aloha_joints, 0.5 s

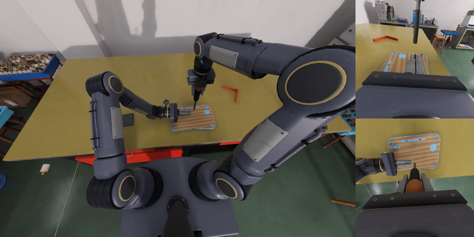R joints -34 21 -19 93 -13 73 21, 443 -140 277, 0 0 -100, 0 -100 0, 34. L joints -6 66 0 100 86 63 18, 440 -110 100, -3 -99 -14, -100 3 1, 3. Torso joints 480. Base. Camera 41 -6 718, 51 -5 -86, -9 -100 0
[-0.103, 1.147, -0.008, 1.738, 1.495, 1.092, 0.306, 0.02, -0.599, 0.369, -0.332, 1.619, -0.228, 1.279, 0.361, 0.31, 0.480, 0.000, 0.000, 0.000]

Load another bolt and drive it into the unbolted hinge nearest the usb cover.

[-0.117, 1.187, 0.025, 1.737, 1.587, 1.097, 0.239, 0.05, -0.600, 0.368, -0.332, 1.615, -0.228, 1.285, 0.361, 0.22, 0.479, 0.000, 0.000, 0.000]
